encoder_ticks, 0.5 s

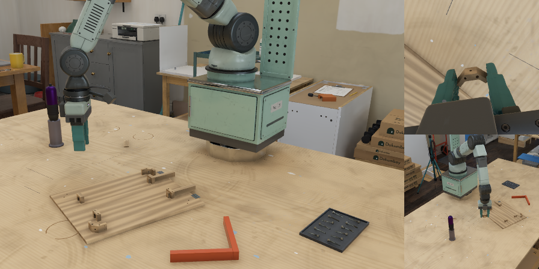R joints 20 49 -8 106 14 27 13, 422 -241 95, -1 0 -100, -78 -63 1, 40. Camera 1094 614 485, -78 -53 -33, -57 82 2
2277,2604,1952,3251,2208,2350,2193,40

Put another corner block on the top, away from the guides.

2131,2712,1904,3064,2265,2441,2407,34
